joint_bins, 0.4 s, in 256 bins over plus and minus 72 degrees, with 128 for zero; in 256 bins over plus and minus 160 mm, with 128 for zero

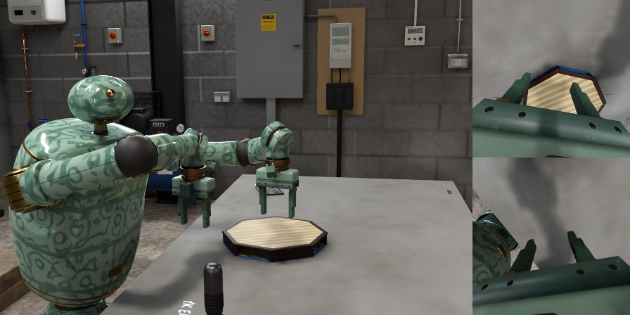R joints 124 -1 -93 103 137 -100 44, 382 80 914, 0 0 -100, 100 0 0, 60. L joints 100 44 -68 97 141 -139 15, 555 239 919, 0 -1 -100, -100 1 0, 75. Torso joints 178. Base. Camera 1178 -1156 1373, -46 86 -19, 88 47 -2

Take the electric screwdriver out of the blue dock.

128 129 128 128 128 128 128 152 128 128 128 128 128 128 128 173 128 128 128 128
